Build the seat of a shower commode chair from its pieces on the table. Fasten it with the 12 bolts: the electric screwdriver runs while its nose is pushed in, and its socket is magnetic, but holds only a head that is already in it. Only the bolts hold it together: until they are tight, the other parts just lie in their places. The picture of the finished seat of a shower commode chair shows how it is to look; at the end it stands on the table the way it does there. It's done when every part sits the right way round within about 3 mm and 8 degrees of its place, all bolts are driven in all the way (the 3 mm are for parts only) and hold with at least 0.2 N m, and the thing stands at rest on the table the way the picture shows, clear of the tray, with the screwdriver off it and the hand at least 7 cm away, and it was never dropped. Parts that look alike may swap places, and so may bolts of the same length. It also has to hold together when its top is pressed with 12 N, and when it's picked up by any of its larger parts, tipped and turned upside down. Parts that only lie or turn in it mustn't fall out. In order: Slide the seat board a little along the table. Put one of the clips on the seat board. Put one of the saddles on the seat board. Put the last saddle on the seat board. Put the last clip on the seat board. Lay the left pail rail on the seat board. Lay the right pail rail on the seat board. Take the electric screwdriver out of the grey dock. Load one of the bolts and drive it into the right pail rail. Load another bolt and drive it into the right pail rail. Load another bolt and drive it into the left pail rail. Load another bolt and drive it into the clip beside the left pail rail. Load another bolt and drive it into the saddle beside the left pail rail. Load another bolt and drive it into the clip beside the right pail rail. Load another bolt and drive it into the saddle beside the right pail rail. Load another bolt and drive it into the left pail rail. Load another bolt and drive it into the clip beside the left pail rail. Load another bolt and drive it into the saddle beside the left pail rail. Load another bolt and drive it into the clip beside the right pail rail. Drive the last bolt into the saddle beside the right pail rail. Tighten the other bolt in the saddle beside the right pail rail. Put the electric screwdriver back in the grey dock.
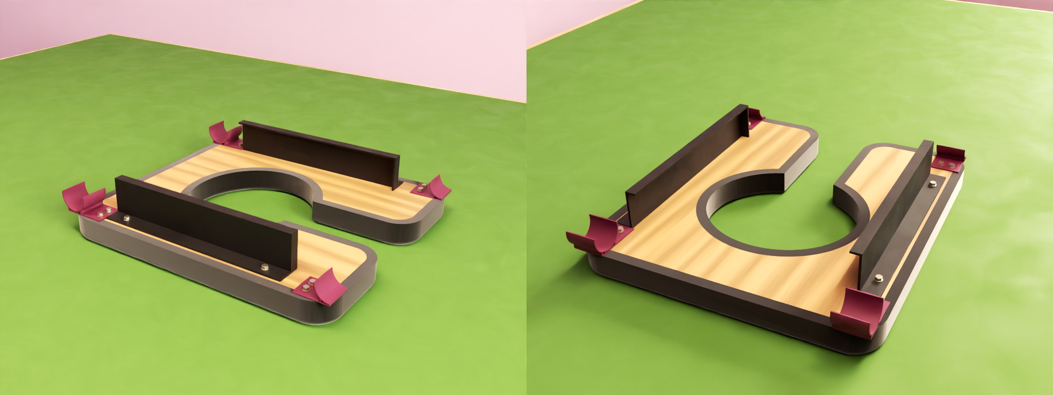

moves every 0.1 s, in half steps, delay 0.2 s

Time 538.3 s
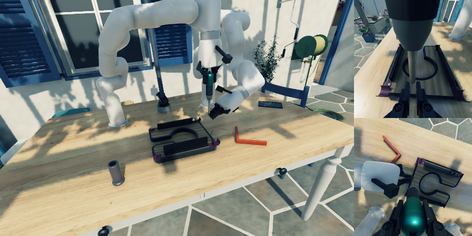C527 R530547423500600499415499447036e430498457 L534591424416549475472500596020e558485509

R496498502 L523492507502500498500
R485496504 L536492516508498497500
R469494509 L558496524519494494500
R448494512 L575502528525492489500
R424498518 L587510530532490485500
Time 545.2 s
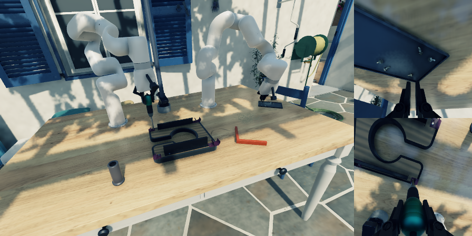C527 R456572440499600500415499447036e375487506 L645610520499590543400500497008e571486518

L498488496
hold
hold
hold
hold
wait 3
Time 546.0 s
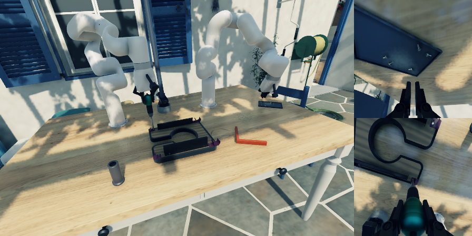C527 R456572440499600500415499447036e375487506 L645608519498590543400500497008e570485519

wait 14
L500500500500502500500
L500500500498506500500
L500500500496514502500
L502500500494526503500
L502500500492536503500
L502502500491546505500
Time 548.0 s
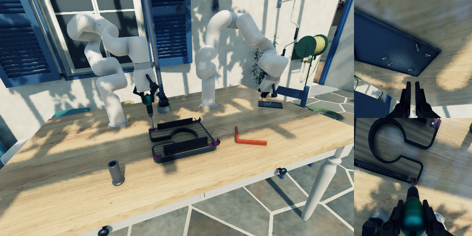C527 R456572440499600500415499447036e375487506 L646608519501591542400499505008e568484520

L502504500489554505500
L502504500492556503500
L502502502492556501500
L502502498494558499500
L504504502496556498500
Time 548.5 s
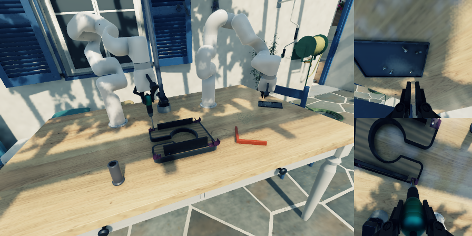C527 R456572440499600500415499447036e375487506 L646609519516594529416497554008e563483525

L502510500498550498500
L506514505498540496500
L506520505498528496500
L508522505500516498500
L508518505500508500500
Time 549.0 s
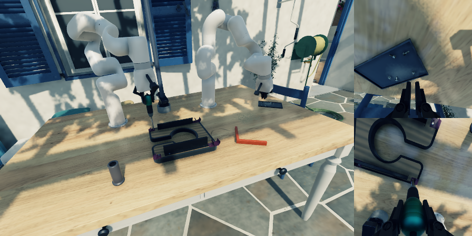C527 R456572440499600500415499447036e375487506 L647612519528594519445500584008e563483527

L504512502
L502506502
hold
hold
hold
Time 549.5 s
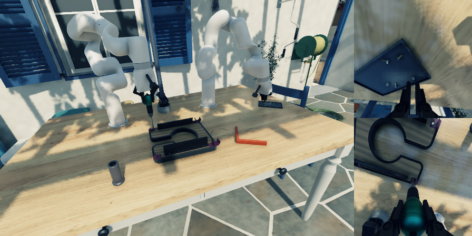C527 R456572440499600500415499447036e375487506 L648615520529594518448500585008e567484525

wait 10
R500502500 L502504500
R500504500 L504508502500498500500
R498506502 L504510502
R500504500 L504508502
R500502500 L502506502
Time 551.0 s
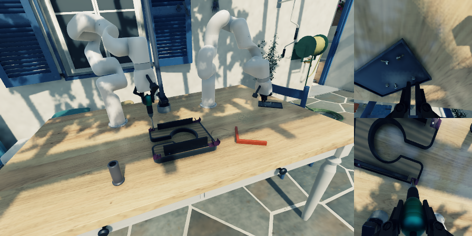C527 R456573440499600500415499447036e375487506 L649616520529594518447500585008e568484524

R500500500 L500506502
R500502500 L500504502
R500504500 L502504500
L502502500
R500502500
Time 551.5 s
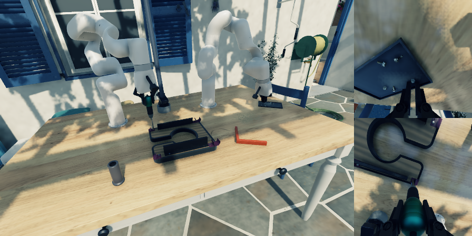C527 R456574440499600500415499447036e375487506 L649618521529594518447500585008e570485524

hold
L500502500
hold
R500502500
hold
